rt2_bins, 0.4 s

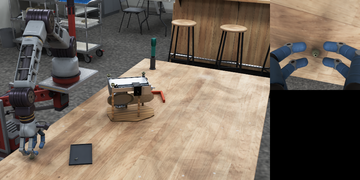R 556 -610 35, 10 3 -99, 26 -97 0, 31, tips 18 -23 131, 18 23 131, -18 23 131, -18 -23 131. Base. Camera 1390 -1491 825, -36 84 -40, 91 41 2

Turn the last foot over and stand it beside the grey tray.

0 129 128 120 128 128 128 221 128 133 126 128 120 125 128 120 125 128 136 125 128 128 128
